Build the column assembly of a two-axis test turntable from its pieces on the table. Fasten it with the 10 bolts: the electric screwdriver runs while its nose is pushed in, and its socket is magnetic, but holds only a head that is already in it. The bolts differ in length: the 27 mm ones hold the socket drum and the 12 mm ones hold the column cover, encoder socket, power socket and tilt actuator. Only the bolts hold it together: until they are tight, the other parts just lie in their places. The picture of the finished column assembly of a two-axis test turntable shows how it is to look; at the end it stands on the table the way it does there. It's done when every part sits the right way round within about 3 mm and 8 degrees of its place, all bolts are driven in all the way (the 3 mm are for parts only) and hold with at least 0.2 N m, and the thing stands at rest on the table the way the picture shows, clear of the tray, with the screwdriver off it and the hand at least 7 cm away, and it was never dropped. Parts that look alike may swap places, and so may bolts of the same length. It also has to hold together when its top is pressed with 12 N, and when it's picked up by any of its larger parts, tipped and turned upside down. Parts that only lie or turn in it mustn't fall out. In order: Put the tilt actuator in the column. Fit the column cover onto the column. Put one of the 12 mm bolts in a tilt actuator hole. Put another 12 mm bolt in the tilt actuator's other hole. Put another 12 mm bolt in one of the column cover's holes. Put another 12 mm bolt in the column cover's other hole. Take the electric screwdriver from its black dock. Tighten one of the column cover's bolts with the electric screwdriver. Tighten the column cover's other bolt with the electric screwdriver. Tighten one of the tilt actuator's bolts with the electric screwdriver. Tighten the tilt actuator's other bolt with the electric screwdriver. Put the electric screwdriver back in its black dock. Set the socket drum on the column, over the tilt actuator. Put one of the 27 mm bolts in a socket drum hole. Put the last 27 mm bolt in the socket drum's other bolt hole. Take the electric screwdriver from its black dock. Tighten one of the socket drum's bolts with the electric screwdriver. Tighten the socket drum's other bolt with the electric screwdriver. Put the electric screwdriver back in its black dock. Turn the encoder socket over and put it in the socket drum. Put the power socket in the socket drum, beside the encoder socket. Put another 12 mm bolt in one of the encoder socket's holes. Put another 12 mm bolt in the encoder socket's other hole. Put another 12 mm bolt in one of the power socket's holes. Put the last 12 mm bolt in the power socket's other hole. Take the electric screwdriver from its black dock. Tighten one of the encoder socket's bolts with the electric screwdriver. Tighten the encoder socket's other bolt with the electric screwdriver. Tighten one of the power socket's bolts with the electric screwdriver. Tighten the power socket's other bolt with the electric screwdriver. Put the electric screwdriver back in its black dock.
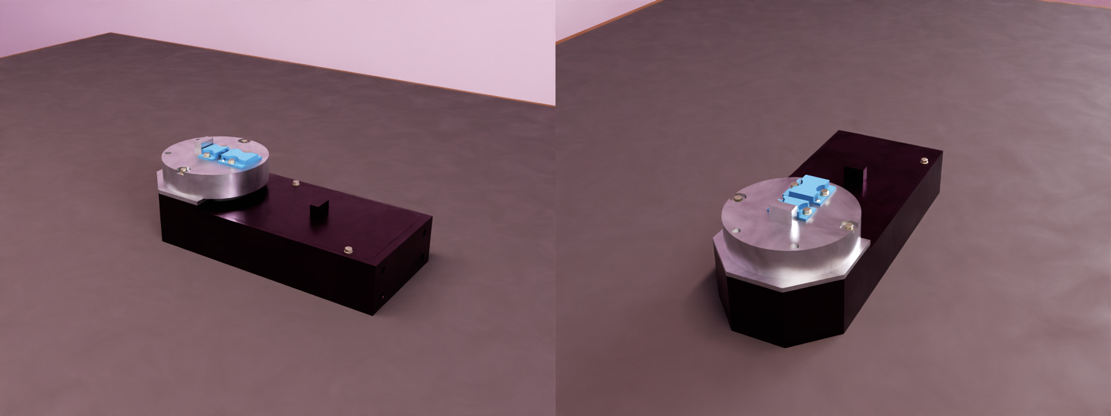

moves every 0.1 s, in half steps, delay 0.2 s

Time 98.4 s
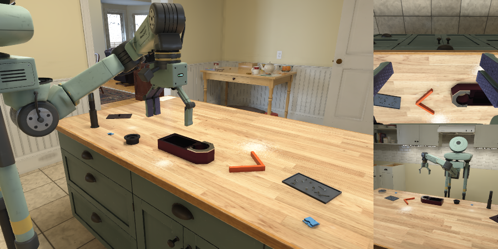C519 R490550410500600500426500568120e449514486

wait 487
R500496500
R500482500e500482500
R500468500e500466500
R500462500e500460500
R500468500
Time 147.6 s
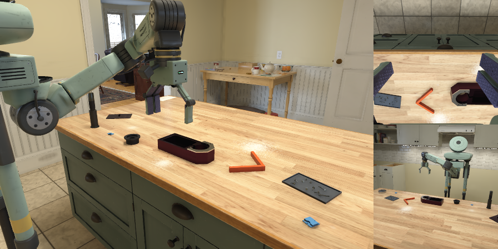C519 R490546410500600500426500568120e448510486

R500482500e500482500
hold
hold
hold
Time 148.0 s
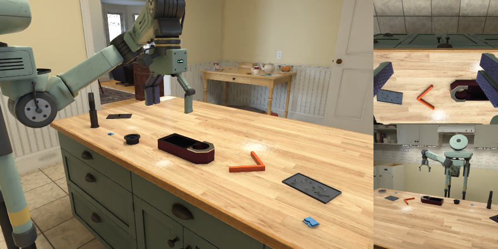C519 R490542410500600500426500568120e448506486

hold
hold
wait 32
R497500505500500500460
R491502517500498500460
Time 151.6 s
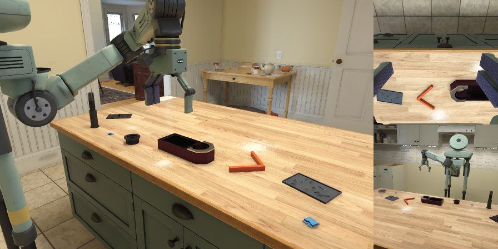C519 R490542410500600500426500568120e448506486

R482504532500494500460
R476506547500490500460
R470508559500490500460
R462514571500488500460
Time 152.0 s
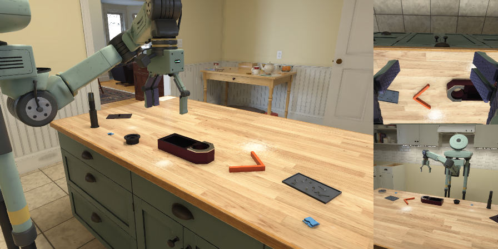C519 R486543416501600500424500565096e444507492

R456518580501486502460
R454518584501484502460
R454518584501484502460
R453520588500484500463
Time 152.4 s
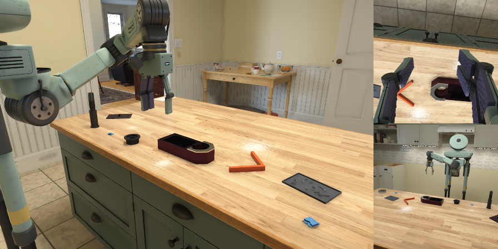C519 R478546432501600500418501557059e431511505

R453524588500484503500e404518553
R454528590500484503500e391504545
R456530586501486502500
R454532587501486502500e394514530
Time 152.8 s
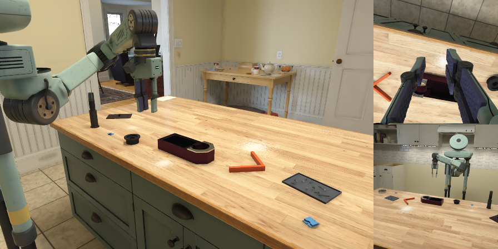C519 R469550448501600500412501548027e417515514

R457534585501486502500e390504518
R456536583501486502500
R456538580500486500500e398516506
R456540583500486500500e394506497
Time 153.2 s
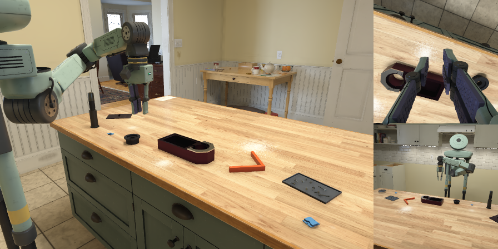C519 R460557466500600500408500538022e393517520

R456540583503484500500
R453542583501484502500
R456544580500486500500
R458548582500486500500
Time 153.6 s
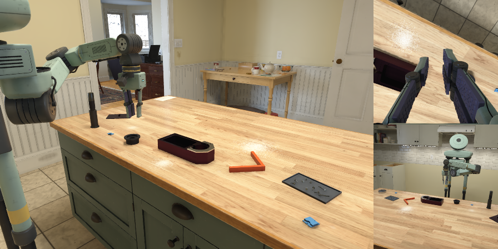C519 R450566484500600500404500528022e372521521

R458554579503486500500
R458556576503486500500
R458558576501486502500
R461556577500488500500
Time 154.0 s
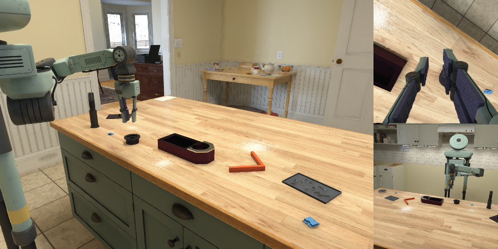C519 R441577500500600500402500518022e356531519

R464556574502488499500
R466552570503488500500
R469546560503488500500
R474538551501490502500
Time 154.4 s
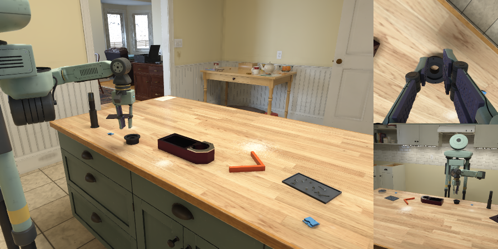C519 R432590518500600500400500508022e342541515

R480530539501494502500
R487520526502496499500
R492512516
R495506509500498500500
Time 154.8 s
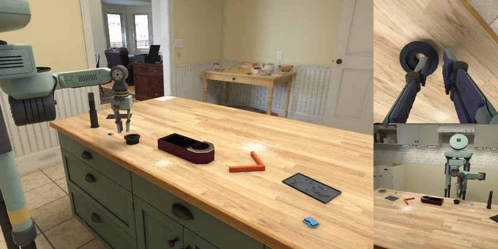C519 R427597527500600500400500503022e339545513

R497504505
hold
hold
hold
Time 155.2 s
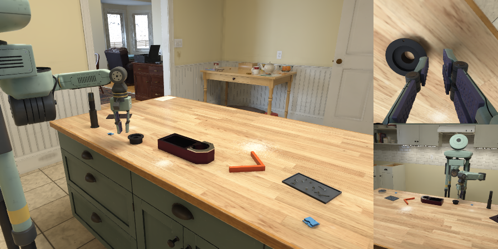C519 R427598528500600500400500502022e338545512

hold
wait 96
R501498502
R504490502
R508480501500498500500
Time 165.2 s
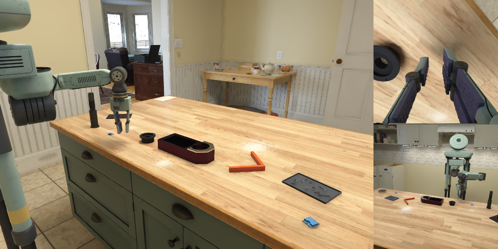C519 R427598528500600500400500502022e338545512

R524478501500492500500
R544482504500486500500
R559490507500484500500
R566498509500482500500
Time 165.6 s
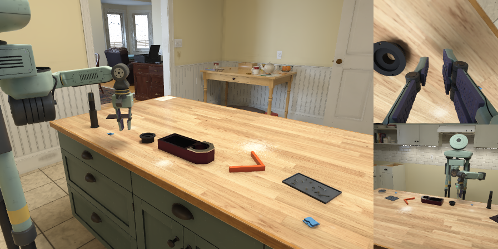C519 R430594528500600500400500498022e340543514

R559508507502482499500
R547514504502484499500
R530516502
R514514502500496500500
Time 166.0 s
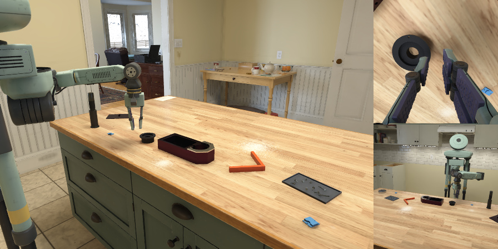C519 R443594530500600500401500485022e352542519

R504512502
R500508503
hold
R500502500
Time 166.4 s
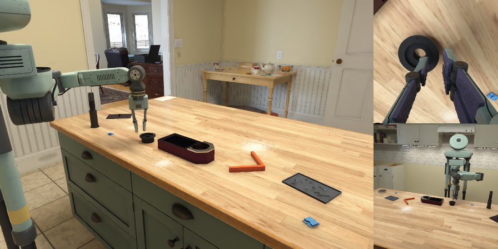C519 R446597530500600500402500482022e356543521

hold
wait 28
R500504500
R500512500
R500518500
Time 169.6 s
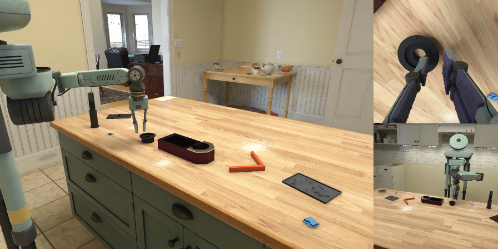C519 R446597530500600500402500482022e356543521

R500520500
R500520500
R500522500
R500518500
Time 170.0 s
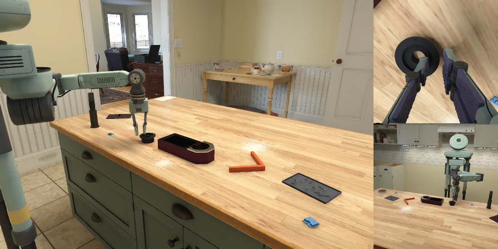C519 R446602530500600500402500482022e356545521

hold
hold
R500500500500500500478
hold
hold
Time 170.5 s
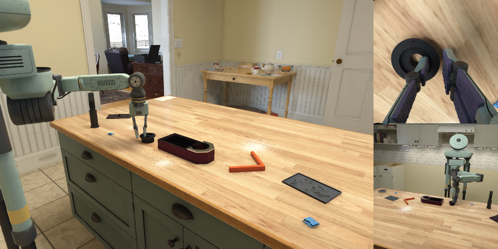C519 R446604530500600500402500482022e356546521

hold
hold
hold
hold
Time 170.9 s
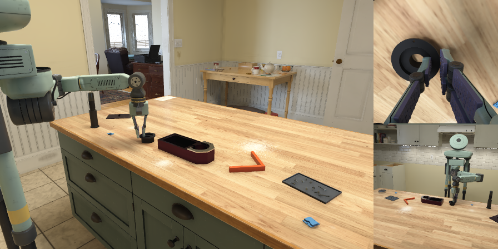C519 R446604530500600500402500482013e356546521

hold
hold
hold
hold
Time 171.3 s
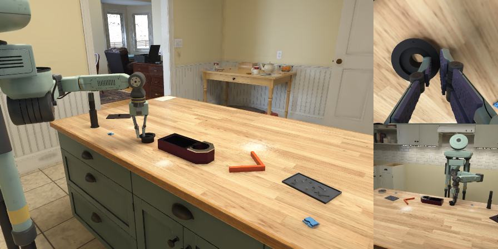C519 R446604530500600500402500482012e356546521

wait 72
R501498502
R501486502
R503472498500502500500
R509460493500506500500
R520450487500510500500
R532440480500514500500
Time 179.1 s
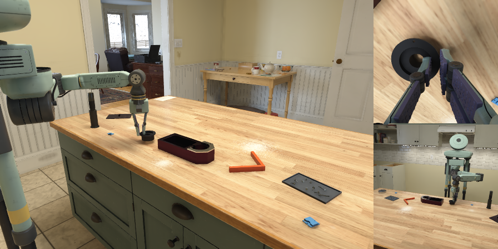C519 R447599530500600500401500484012e357544521

R545434473500518500500
R554434465500524500500
R562436459500526500500
R567444455500530500500
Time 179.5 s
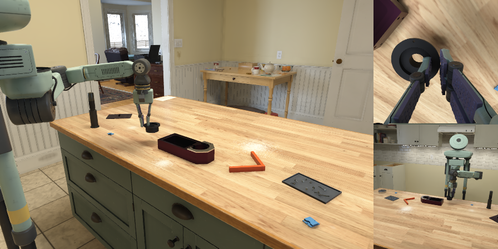C519 R455586524500600500400500497012e366536523

R572454453500532500500e577462503
R578470451500534500500e580454498
R584484449500534500500
R586498448500536500500
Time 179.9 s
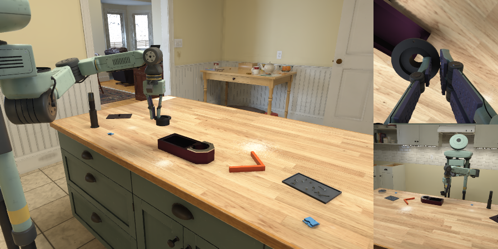C519 R470576515499600500402499520012e382528524

R584508449499536498500
R583514447500536497500
R582516446500534497500
R580522447502532499500
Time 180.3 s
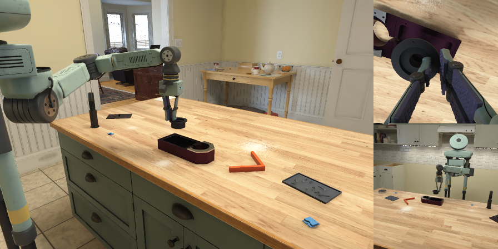C519 R488577504499600500410499544012e401527522

R572528453500530500500
R559532461499526498500
R545534473500520497500
R526526485500510497500
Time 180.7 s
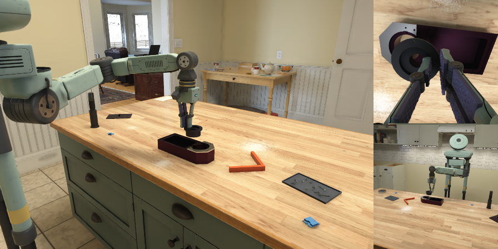C519 R503582494499600500422499563012e418530518

R512520493500504500500
R503512498
R500508497
R499504498
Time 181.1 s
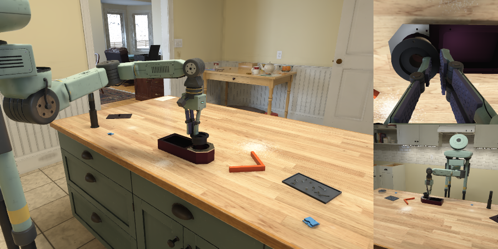C519 R507587491499600501426499567012e421533517

R500502500
hold
hold
hold
hold
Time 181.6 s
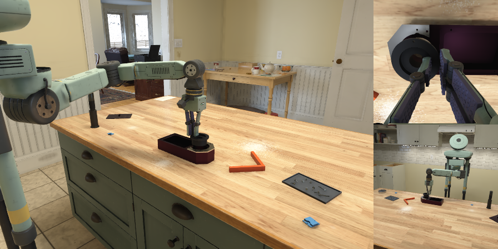C519 R507588491499600501426499567012e421533517

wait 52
R500504500498500497500
R500510500496500495500
R500514500495500494500
R500516500495500494500
R501514502494500492500
R500514500495502494500
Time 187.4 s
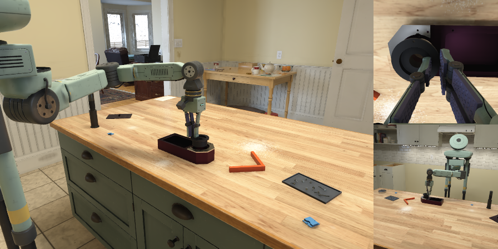C519 R507590491503600498426504567012e419536519

R500512500496500495500
R498508501
hold
R498502501
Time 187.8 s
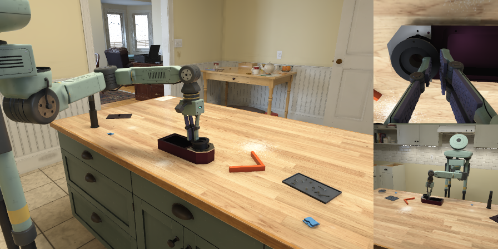C519 R507593491506600495426508567012e417538520

R497502502
hold
R500498500502500503500
R500498500505500506500
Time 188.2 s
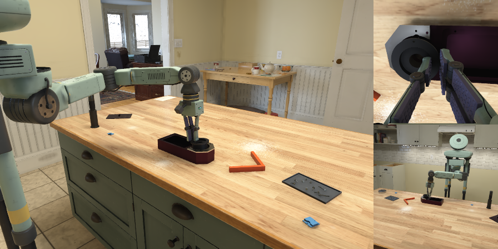C519 R507593492507600495426508567012e416539520

R502498499506500508500
R502500499506500508500
R502502499505500506500
R502504499505500503500
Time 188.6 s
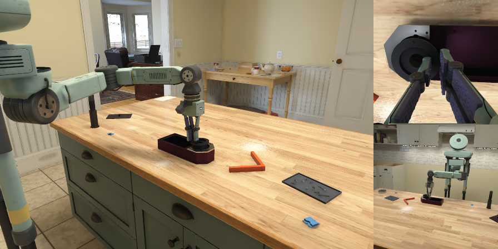C519 R507593491503600497426504567012e418537519

hold
hold
hold
hold
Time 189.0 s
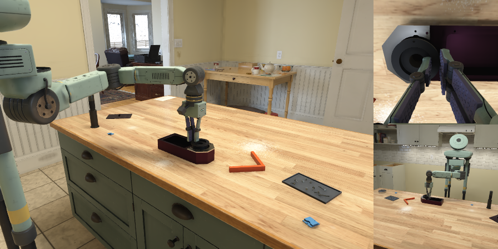C519 R507594491500600501426500567012e421536518

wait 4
R500502500
R500508500
R500512500
R500512500
R500510500
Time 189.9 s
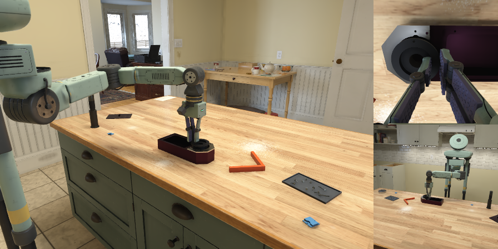C519 R508595491500600501426500567012e421537518

R500510500
R500510500
R500510500
R500508500
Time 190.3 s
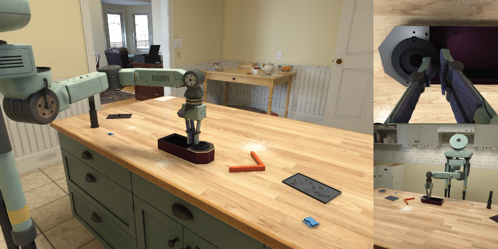C519 R508597491500600501426500567012e421538518

R500506500
R500504500
R500504500
hold
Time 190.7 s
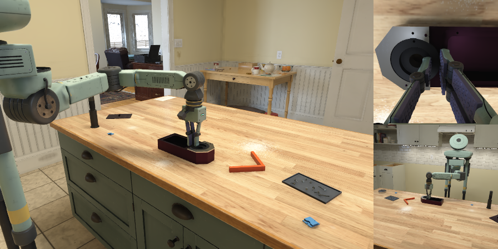C519 R508599491500600501426500567012e421538518

hold
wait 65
R500502500500500500515
R500502500500500500509
hold
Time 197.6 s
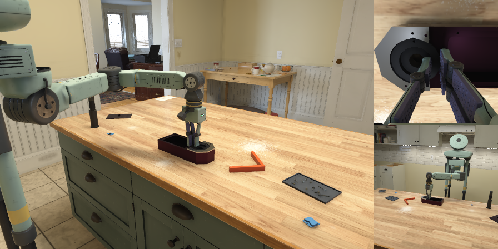C519 R508599491500600501426500567013e421539518

hold
R500494500
R500484500
R495474504
